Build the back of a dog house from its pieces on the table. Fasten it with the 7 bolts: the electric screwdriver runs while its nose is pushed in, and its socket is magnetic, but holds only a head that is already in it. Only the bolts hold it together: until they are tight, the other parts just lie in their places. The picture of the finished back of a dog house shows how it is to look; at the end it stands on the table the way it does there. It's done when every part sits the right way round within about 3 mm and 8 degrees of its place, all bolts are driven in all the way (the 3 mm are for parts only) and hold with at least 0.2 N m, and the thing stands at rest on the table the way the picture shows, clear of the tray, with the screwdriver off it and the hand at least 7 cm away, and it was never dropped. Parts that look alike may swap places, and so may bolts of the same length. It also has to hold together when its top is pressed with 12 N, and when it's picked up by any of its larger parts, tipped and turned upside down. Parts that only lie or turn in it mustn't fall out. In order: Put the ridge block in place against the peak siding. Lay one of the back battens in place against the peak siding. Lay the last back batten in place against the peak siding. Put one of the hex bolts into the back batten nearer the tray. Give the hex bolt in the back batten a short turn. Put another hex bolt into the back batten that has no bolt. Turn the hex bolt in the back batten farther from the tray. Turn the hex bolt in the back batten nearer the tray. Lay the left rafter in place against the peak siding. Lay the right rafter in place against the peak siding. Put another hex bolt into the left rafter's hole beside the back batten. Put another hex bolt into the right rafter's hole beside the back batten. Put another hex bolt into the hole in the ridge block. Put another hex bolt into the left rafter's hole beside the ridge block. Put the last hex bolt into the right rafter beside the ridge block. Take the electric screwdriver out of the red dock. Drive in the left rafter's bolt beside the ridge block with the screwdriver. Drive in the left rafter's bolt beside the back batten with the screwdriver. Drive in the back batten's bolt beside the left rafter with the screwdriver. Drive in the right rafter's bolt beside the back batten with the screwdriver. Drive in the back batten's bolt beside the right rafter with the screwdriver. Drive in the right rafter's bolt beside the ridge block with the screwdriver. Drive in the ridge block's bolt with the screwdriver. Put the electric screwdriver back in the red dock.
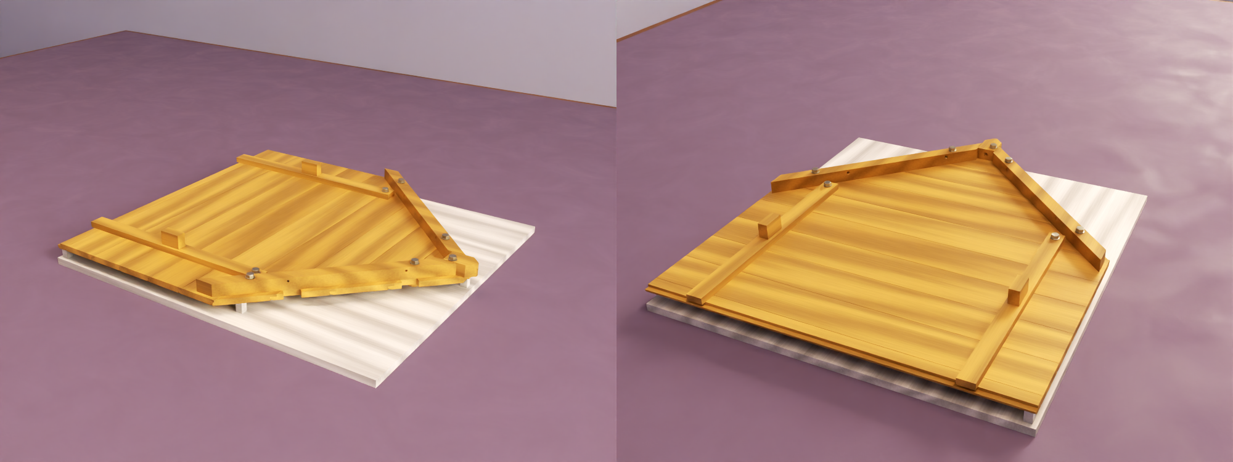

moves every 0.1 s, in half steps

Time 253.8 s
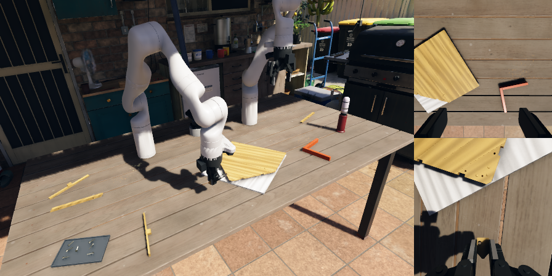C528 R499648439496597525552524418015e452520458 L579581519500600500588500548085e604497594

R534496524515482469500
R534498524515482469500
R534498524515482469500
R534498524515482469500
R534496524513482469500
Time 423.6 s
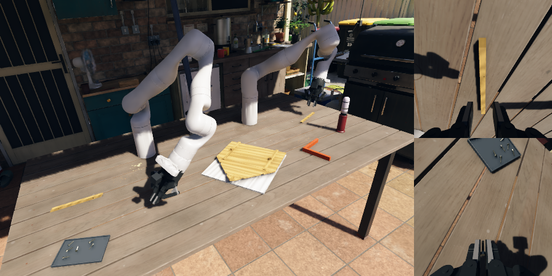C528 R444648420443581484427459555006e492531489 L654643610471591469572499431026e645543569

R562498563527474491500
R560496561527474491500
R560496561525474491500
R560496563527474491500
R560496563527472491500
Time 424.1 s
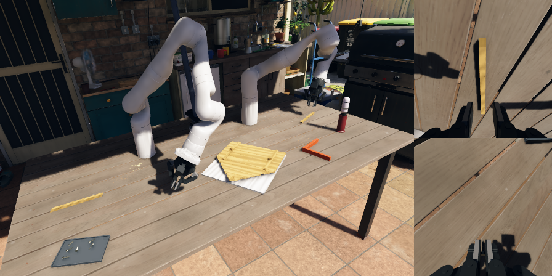C528 R459648434452587491415455527006e485521495 L654643610471591469572499431026e645543569

R560496563525474489500
R559498565527474489500
R560496563527474491500e485484504
R562494561527474491500
R564496561527472491500
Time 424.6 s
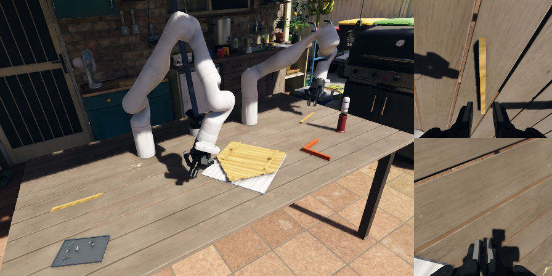C528 R478647453461592503408462490006e480515497 L654643610471591469572499431026e645543569

R562496561527474489500
R562496563527474489500
R560496563525474491500
R560498563525474491500
R560498563527474491500
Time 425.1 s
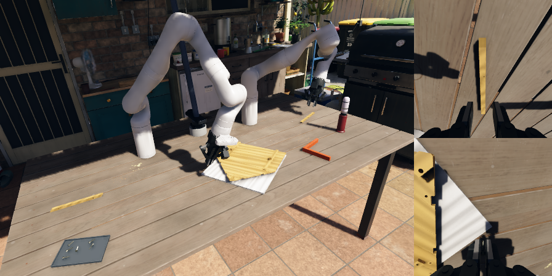C528 R495647470467593516412476459006e479515495 L654643610471591469572499431026e645543569

R560496563527474491500
R557496564527474491500
R555498564525474491500
R551498554523476490500
R540504542519482492500
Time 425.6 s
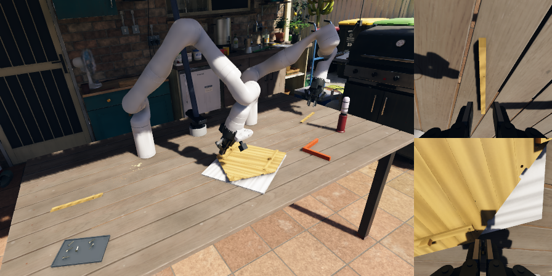C528 R510646486469591529424495435006e482519492 L654643610471591469572499431026e645543569

R523512527513490495500
R513520513506496499500
R504522504
R502520500502500498500
R500516500
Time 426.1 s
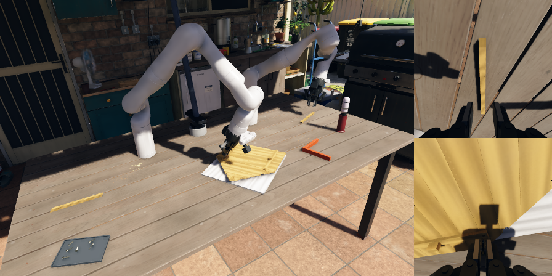C528 R513651489469590532426499433006e485524490 L654643610471591469572499431026e645543569

R500510498500500500500
R500502500
hold
hold
hold
R500500500
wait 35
R500502500
R500504500
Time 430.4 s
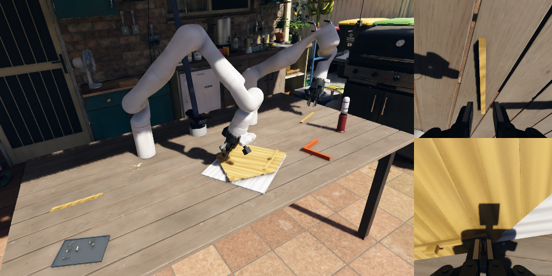C528 R513652489469590532426499433006e486524490 L654643610471591469572499431026e645543569

R500506500
R500506500500500498500
R500506500
R500504500
R500506500
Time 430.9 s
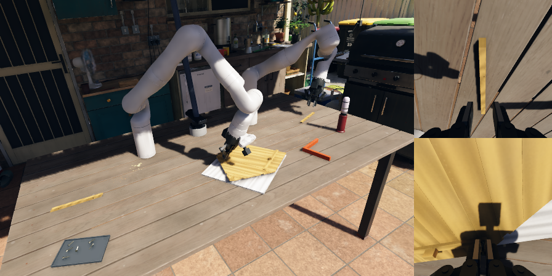C528 R513653489470590532426499433006e486525489 L654643610471591469572499431026e645543569

R500508500
hold
hold
hold
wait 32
R500500500500500500508
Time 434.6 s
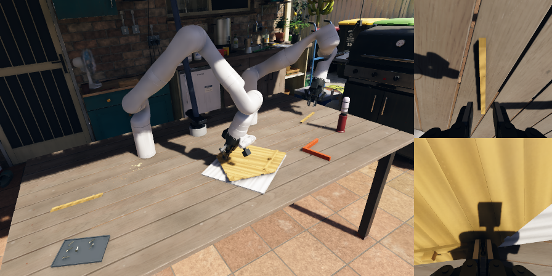C528 R513654489470590532426499433006e486525489 L654643610471591469572499431026e645543569

hold
hold
hold
hold
R500500500498500500500
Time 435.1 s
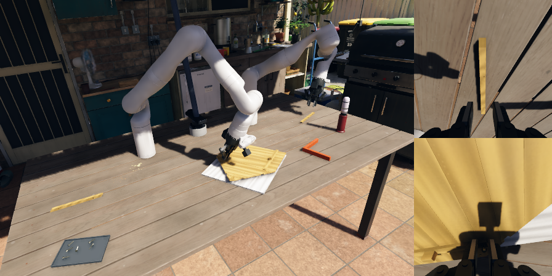C528 R513654489470590532426499433014e486525489 L654643610471591469572499431026e645543569

R500498502496500498508
R498496504491500491500
R496496502484500484500
R496496504480500482500
R495496506478500480500
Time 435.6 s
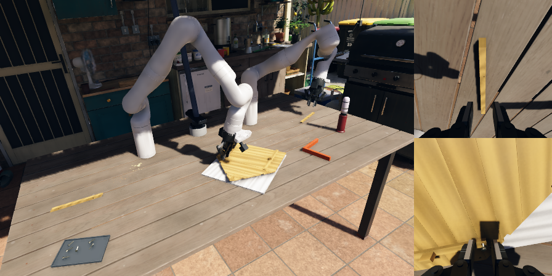C528 R512654489481596520426499433022e481517495 L654643610471591469572499431026e645543569

R495498506476500479500
R495500506476500479500
R495500506478500480500
R496498504482500482500
R498498504487500489500
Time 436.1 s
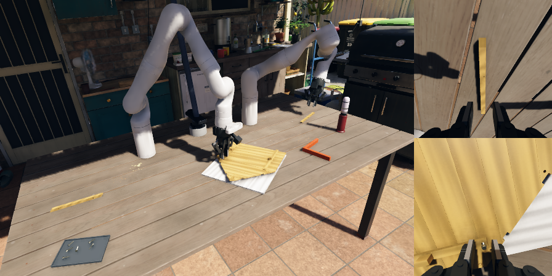C528 R511653490498600502426500433022e473507507 L654643610471591469572499431026e645543569

R498500502493500493500
hold
R500500500
hold
R500500500500500500484
hold
